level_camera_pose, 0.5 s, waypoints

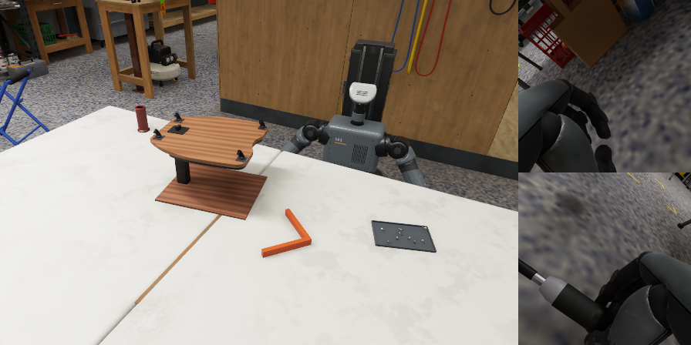R 41 1327 1444, 0 100 0, 75 0 -66, 27, tips 18 23 124, 25 66 125, 6 67 124, -14 66 121. L 566 1178 1144, 0 100 0, 62 0 78, 0, tips 17 -35 107, 25 -58 109, 6 -44 75, -13 -40 67. Base. Camera 1406, 1 54 84, 100 -2 0
R510832611500600500575500434027t500500500i500500500m500500500r500500500 L641794536500600500562500578000t500500500i500500500m500500500r500500500 B500500500

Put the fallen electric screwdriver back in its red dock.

R510782611500600500575500434012t503538485i498479493m500489496r500495498 Li500501500
